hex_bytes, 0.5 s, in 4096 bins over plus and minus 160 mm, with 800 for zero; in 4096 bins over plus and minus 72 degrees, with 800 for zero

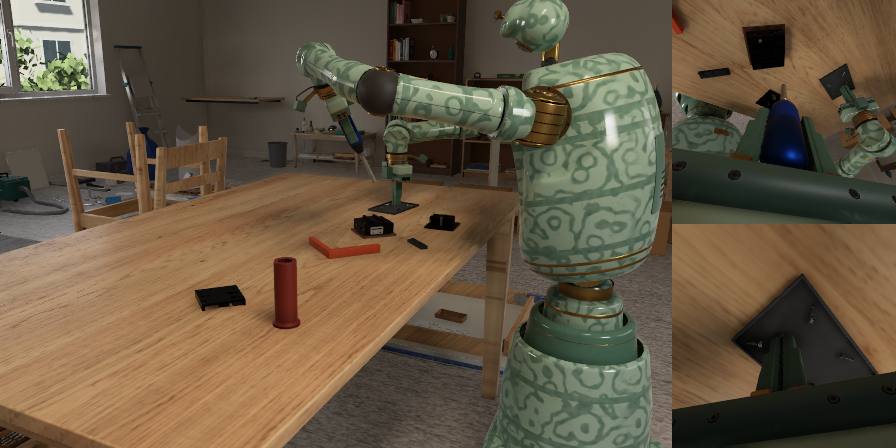R 189 412 1889, 1 100 0, 43 -1 -91, 2. L 38 164 1537, 40 85 33, -13 -31 94, 34. Base. Camera 427, 0 25 97, 100 0 0

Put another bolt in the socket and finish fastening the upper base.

7FB8137148007F87DDF82800800800800800800FFC800800800
